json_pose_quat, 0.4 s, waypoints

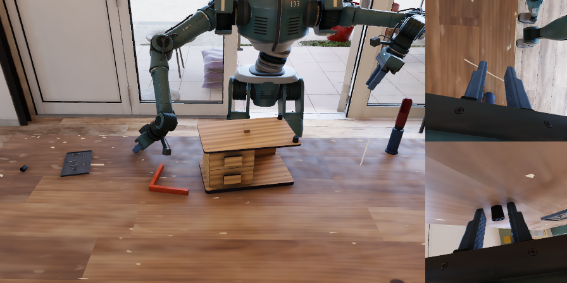R 423 -530 16, -33 -60 -73, 88 -48 0, 32. L 399 303 277, -6 -37 -93, -99 17 0, 26. Base. Camera 1563 -218 753, -85 -2 -53, -3 100 0
{"right": {"position": [0.423, -0.530, 0.016], "rotation": [0.186, 0.801, 0.473, -0.317], "gripper": 0.032}, "left": {"position": [0.399, 0.303, 0.277], "rotation": [0.147, 0.632, -0.750, 0.125], "gripper": 0.026}, "base": [0.000, 0.000, 0.000]}

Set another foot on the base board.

{"right": {"position": [0.422, -0.530, 0.016], "gripper": 0.000}, "left": {"position": [0.400, 0.303, 0.277]}}
